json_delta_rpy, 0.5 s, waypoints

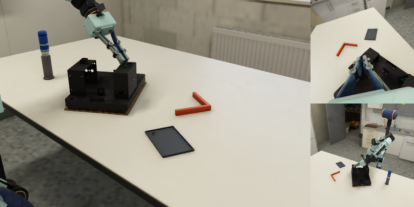R 540 -88 169, 0 -75 -66, -100 0 0, 7. Base. Camera -203 -953 514, 66 62 -42, 69 -73 0

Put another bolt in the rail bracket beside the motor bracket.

{"arm": {"position": {"x": 0.6, "y": 9.0, "z": -6.5}, "rotation": {"roll": -25.3, "pitch": 0.3, "yaw": 3.2}, "grip": 0.00}, "base": {"forward": 0.0, "left": -0.2, "turn_left": 0.0}}
